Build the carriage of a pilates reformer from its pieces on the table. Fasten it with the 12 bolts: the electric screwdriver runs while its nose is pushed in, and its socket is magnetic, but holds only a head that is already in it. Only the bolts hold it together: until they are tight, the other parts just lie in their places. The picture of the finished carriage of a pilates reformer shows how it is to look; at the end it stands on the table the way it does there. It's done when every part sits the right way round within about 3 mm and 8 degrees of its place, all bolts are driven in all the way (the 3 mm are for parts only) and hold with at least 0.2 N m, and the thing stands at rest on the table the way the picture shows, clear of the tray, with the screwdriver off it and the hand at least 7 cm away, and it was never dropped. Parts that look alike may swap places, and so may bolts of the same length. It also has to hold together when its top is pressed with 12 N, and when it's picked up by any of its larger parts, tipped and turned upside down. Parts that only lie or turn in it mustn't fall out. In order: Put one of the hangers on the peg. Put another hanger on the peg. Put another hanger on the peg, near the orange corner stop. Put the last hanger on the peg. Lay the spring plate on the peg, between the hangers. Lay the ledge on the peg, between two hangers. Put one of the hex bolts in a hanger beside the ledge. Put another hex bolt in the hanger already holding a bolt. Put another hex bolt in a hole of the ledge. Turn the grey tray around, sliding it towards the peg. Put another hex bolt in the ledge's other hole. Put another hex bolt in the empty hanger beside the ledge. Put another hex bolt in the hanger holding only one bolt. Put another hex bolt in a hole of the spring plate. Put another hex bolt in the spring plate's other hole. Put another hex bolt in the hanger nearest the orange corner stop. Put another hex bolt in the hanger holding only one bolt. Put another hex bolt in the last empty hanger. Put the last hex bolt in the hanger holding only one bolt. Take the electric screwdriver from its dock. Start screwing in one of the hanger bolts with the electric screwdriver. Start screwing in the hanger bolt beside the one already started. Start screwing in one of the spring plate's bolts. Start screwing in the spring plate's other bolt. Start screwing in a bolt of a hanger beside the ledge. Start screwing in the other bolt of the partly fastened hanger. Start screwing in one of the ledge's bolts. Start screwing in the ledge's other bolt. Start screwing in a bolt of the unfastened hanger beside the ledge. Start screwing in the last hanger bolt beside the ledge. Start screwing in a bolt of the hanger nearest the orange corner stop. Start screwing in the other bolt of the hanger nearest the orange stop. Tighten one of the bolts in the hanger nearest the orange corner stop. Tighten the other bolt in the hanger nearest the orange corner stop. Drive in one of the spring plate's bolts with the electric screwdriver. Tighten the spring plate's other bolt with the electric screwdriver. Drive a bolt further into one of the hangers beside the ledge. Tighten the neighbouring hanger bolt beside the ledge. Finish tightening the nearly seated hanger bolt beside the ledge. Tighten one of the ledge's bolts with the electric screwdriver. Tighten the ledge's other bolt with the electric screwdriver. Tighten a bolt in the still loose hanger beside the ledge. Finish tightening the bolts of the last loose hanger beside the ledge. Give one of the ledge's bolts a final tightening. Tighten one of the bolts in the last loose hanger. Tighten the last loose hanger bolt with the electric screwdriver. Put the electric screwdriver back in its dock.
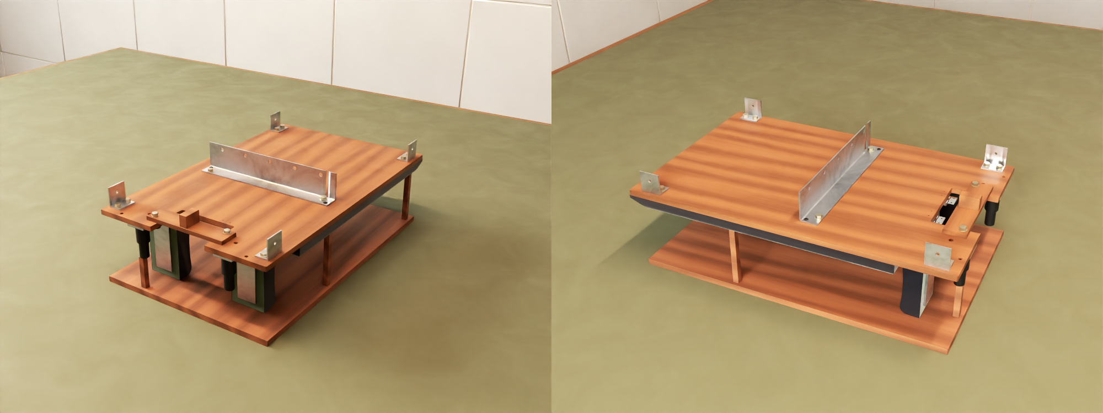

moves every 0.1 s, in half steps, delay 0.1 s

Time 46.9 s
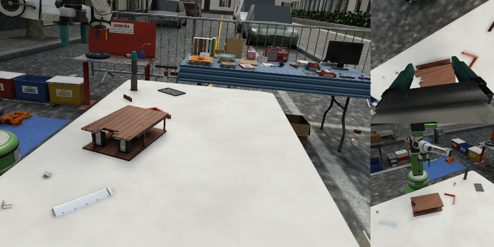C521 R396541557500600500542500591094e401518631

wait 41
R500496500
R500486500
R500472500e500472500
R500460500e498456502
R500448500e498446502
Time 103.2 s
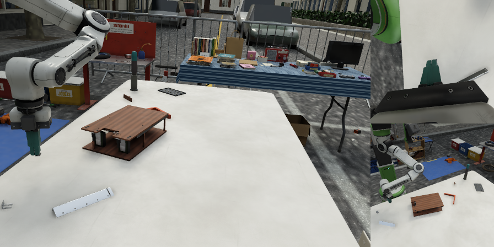C521 R399603449500600499597500523000e422521525

hold
hold
hold
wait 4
R504498503502502500500
R510498510502506500500e492500513
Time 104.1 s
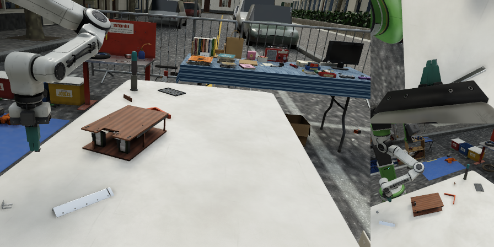C521 R399600449500600500597500523000e422520525

R517496519500510500500e481502529
R524496526498512500500e472502542
R529494533500514498500e465502547
R533494542500516498500e458502554
R534494549500520500500e451502559
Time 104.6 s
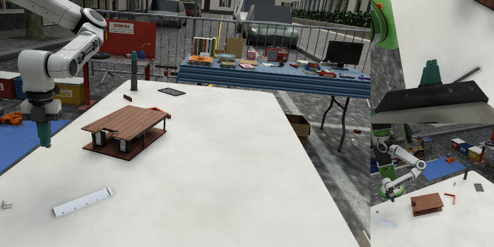C521 R404600454500600500599500514000e417520533

R535492557500522500500e443504561
R534490563500522500500e434502562
R533492569500522500500e429502559
R528492572500524500500e425502556
R522492575500524500500e422504549
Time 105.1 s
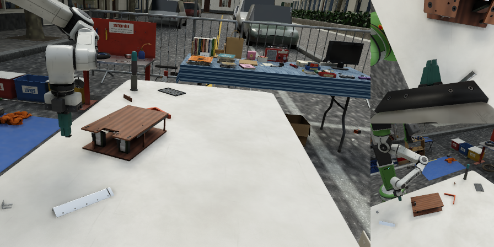C521 R414597472500600500600500492000e401521550

R518492574502524500500e421504543
R512492571500522500500e425504536
R509492566500520500500e427502532
R504492562500518500500e435502525
R499494551500516500500e444502519
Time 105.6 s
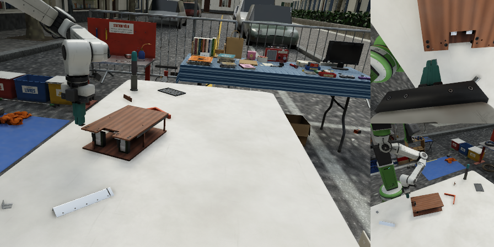C521 R418595491500600500596500472000e380522562

R499496540500512500500e455502513
R499496530500510500500e466500508
R499498520
R500498510
hold
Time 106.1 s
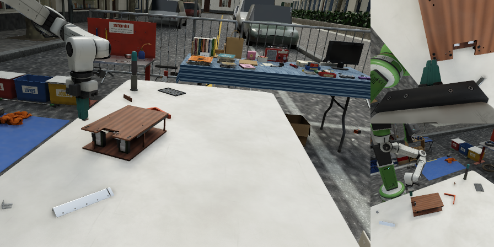C521 R418594500500600499593500463000e369522565

hold
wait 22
R500502500
R500508502
R499516504500502500500
R501524504
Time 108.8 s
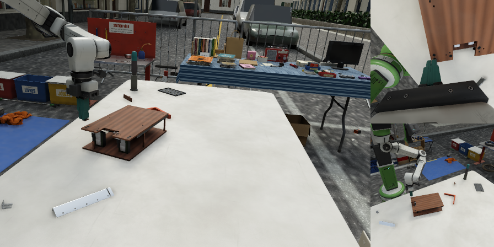C521 R418595500500600500593500463000e369522565

R504526503
R502520502
R502512500
R500508500
R500506500
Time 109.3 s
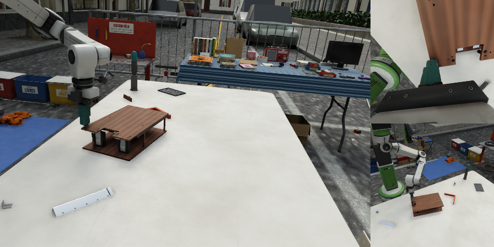C521 R419601501500600500593500463000e368523564

R500504500
hold
hold
R498500500
hold
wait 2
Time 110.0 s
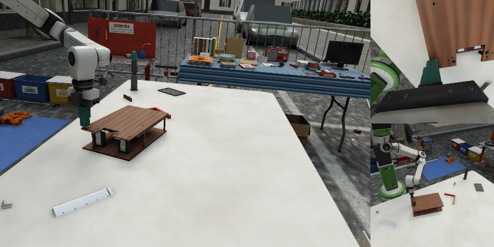C521 R419602501500600500593500463000e368524564

hold
hold
hold
R500500500500500500514
R500500500500500500512
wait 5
R500496500
R500490500
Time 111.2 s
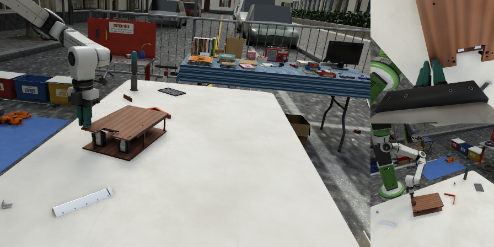C521 R419602501500600500593500463012e368524564

R500482500e498498502
R500474500500500500540
R500468500500500500540
R500464500500500500540
R500468500500500500540
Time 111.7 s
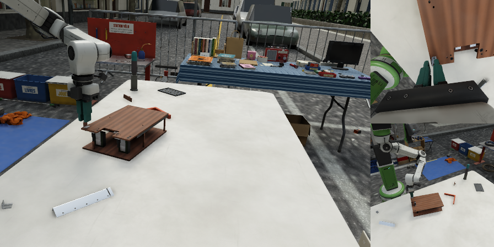C521 R419597501500600499593500463012e368522565

R500478500500500500540
R500488500500500500540
R500494500500500500540
R500498500500500500533
hold
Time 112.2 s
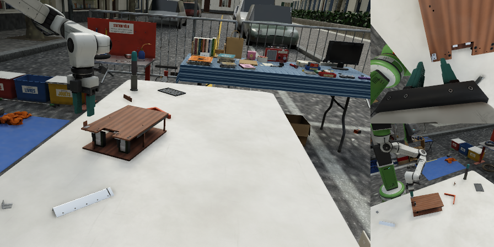C521 R419591501500600499593500463046e369520566

hold
hold
hold
hold
hold
hold
hold
hold
hold
R500500500
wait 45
R499500496500500500524
R495504483
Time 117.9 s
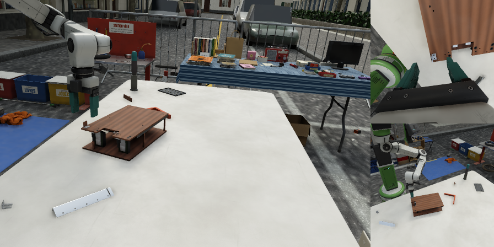C521 R419591501500600499593500463070e369520566

R488508463
R482512442
R478516425502502500500
R475520410
R474520402500502500500e546560443
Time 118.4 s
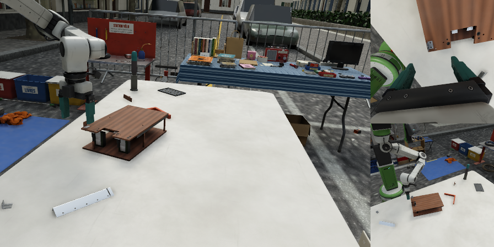C521 R415594489500600500593500462094e375526561

R475518400
R475516400500502500500
R474516402
R474520404500502500500e532556420
R474520404
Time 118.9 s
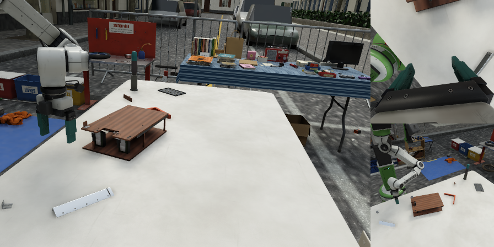C521 R408599463500600500592500461094e388541543

R474520404
R474520406500502498500
R474518406
R474518404498502500500e502542407
R476520404498502500500
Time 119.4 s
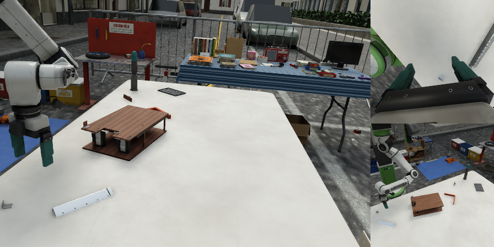C521 R402604440500600501591500460094e394554519

R477520409
R481516420
R486512441500502500500
R490506464
R497502483
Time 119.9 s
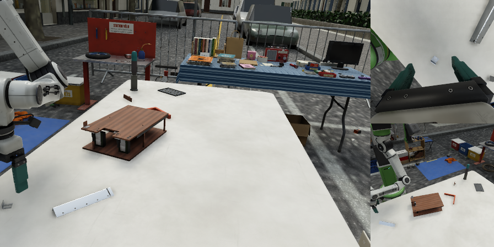C521 R395609416500600501591501458094e392562497

hold
hold
hold
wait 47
R500500500500496500462
R498500500500488500500
